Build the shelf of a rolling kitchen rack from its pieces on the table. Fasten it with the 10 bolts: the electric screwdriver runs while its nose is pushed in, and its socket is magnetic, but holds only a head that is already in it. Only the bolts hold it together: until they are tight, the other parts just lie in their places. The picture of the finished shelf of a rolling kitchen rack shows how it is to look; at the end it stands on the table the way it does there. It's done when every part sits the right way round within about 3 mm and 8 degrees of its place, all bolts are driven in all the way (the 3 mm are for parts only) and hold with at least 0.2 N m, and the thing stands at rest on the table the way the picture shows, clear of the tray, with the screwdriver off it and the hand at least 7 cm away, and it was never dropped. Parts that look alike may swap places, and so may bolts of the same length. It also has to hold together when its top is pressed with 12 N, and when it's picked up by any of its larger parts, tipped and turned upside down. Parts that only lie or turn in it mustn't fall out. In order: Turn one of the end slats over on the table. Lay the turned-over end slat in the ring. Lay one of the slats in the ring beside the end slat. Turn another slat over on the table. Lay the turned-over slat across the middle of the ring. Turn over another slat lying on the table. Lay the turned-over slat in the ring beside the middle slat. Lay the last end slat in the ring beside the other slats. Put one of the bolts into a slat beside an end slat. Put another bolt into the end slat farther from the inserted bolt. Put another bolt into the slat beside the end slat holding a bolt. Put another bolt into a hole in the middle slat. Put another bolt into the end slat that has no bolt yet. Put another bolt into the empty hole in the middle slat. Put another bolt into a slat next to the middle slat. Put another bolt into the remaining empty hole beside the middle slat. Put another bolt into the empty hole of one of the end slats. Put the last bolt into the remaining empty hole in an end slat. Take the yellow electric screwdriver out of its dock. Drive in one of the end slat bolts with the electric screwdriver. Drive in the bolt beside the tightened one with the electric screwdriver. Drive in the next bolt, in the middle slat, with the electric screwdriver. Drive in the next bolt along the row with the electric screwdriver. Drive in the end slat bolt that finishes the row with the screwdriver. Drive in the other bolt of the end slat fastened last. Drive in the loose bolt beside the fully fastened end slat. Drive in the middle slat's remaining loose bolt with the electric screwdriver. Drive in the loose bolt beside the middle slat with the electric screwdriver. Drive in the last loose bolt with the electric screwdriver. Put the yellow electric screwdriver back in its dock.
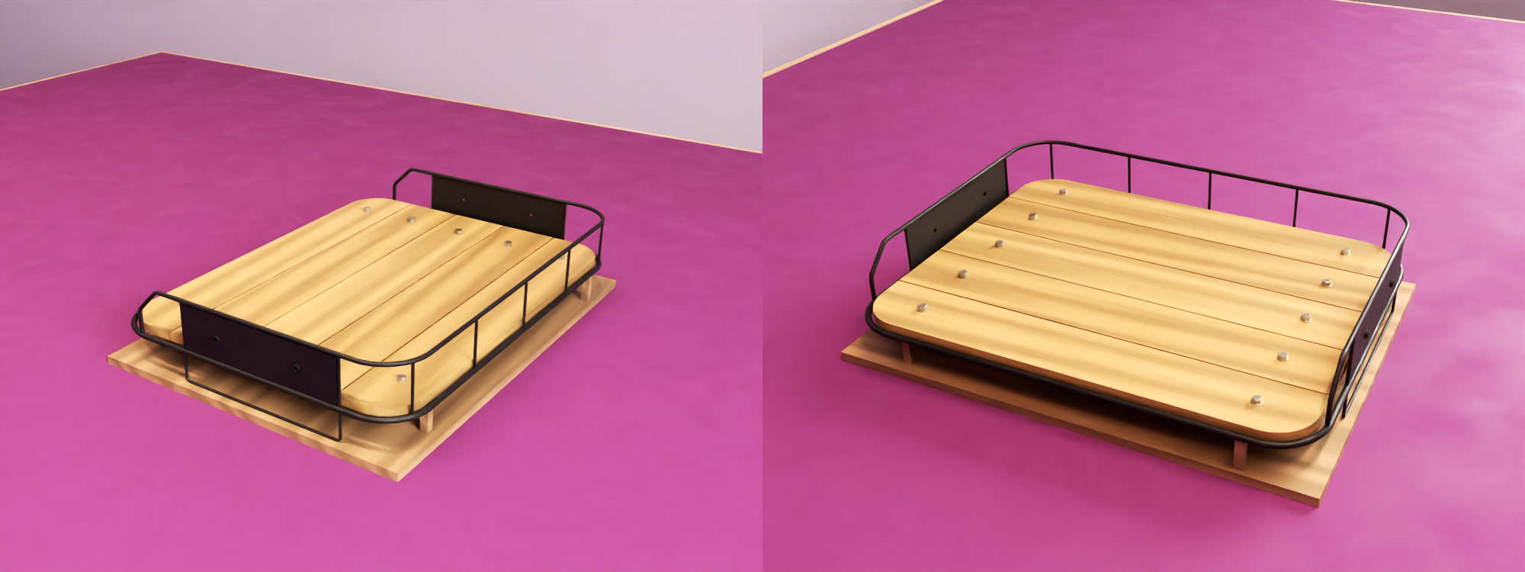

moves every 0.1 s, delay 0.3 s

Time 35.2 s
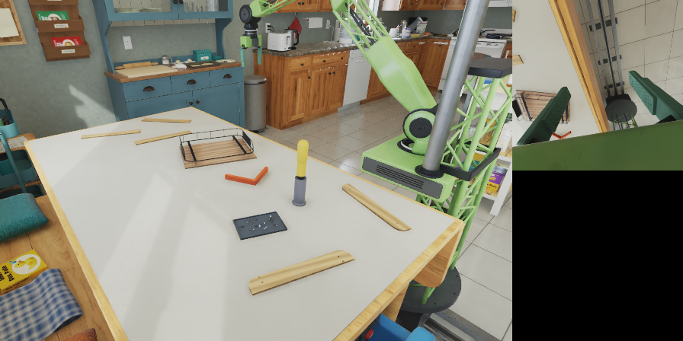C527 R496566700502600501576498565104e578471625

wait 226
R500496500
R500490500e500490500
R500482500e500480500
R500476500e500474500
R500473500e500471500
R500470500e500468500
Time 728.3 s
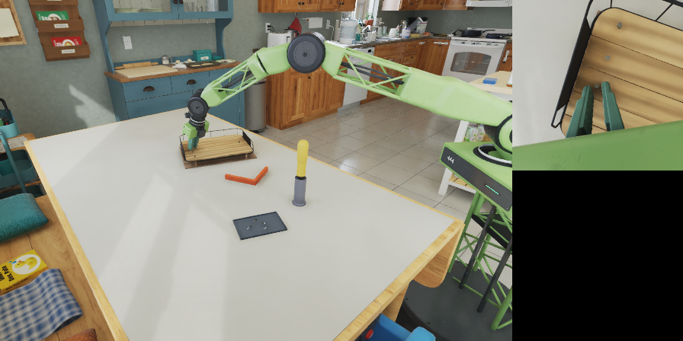C527 R427639578473594523561498579016e544528533

hold
hold
hold
hold
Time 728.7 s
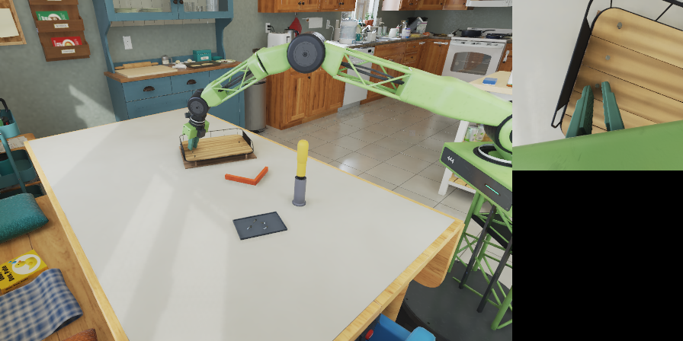C527 R427639578473594523561498579016e544528533

hold
hold
hold
hold
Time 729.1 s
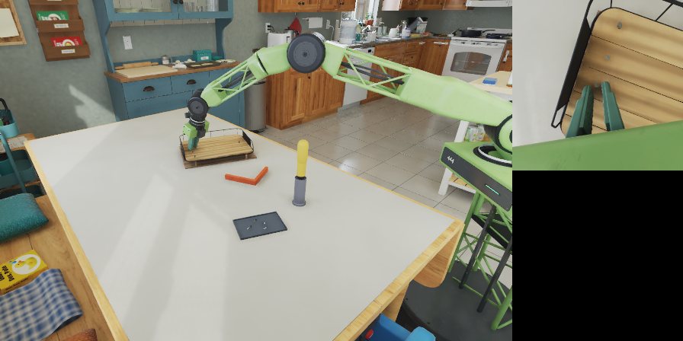C527 R427639578473594523561498579016e544528533

hold
hold
hold
hold
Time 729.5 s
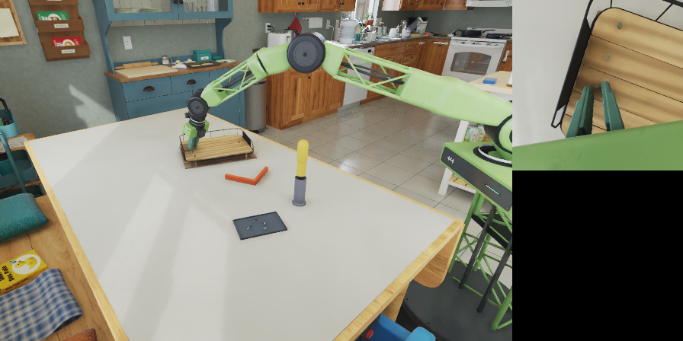C527 R427639578473594523561498579016e544528533

hold
hold
hold
hold
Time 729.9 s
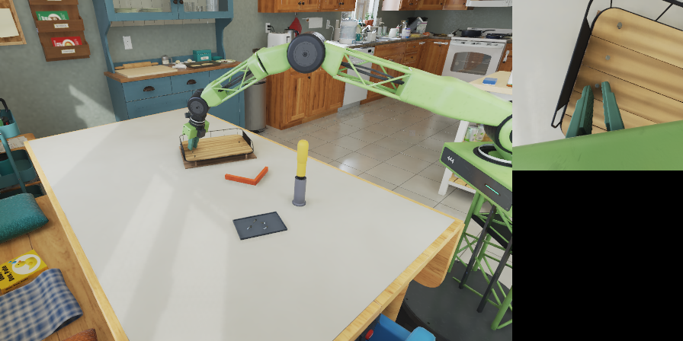C527 R427639578473594523561498579016e544528533

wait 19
R500493500
R500484500
R503475494500499499500
R507472486500497499500
R513475475500493498500
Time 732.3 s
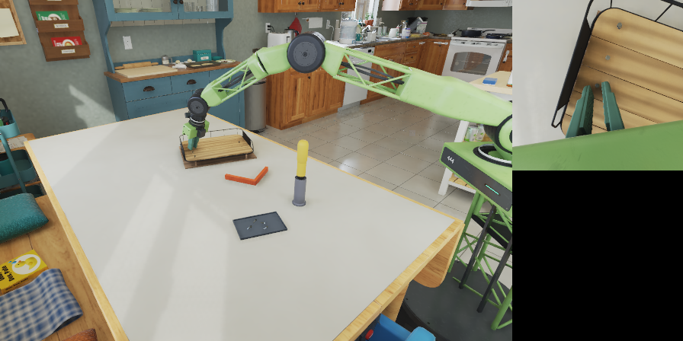C527 R427638578473594523561498579016e544528533

R521485466500489496500
R526493458500487495500
R528493454500487495507
R528493454500487495500
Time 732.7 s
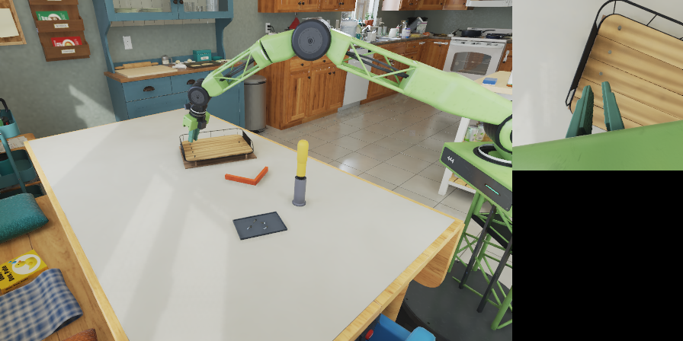C527 R431627572473594521556497582016e547516529

R526496454499487495510
R525497454499487495500
R525498454500486495500
R526499453500486495500
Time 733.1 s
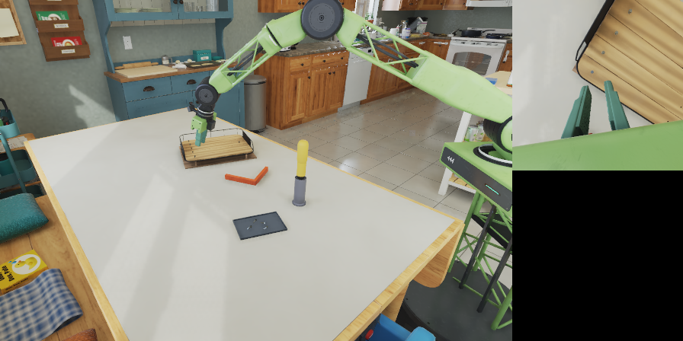C527 R444624550476596516536493593028e553497517

R527499454499487496500
R526498454499487496500
R527499454500487495500
R527500454500486495500
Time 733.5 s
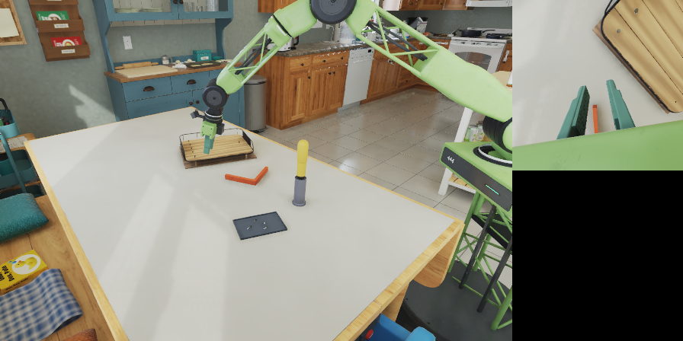C527 R455623530480597512516492598030e557487507

R527500456500486496500
R526501457499487496500
R525502455499487495500
R525503454500487496500
